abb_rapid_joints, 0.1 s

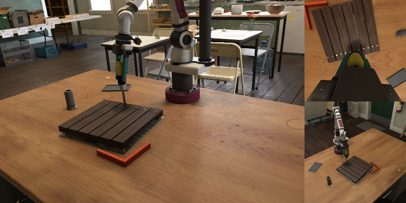R joints 21 3 131 -6 39 -25, 303 -107 178, 21 -4 -98, -17 -98 0, 33. Camera 1049 673 506, -71 -59 -38, -62 78 -7
MoveAbsJ [21.2,3.3,130.7,-6.0,39.3,-24.7], vmax, fine, tool0;
g_MoveTo 32.9;

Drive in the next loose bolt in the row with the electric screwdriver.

MoveAbsJ [19.6,0.5,131.0,-7.4,41.8,-23.1], vmax, fine, tool0;
g_MoveTo 0.0;
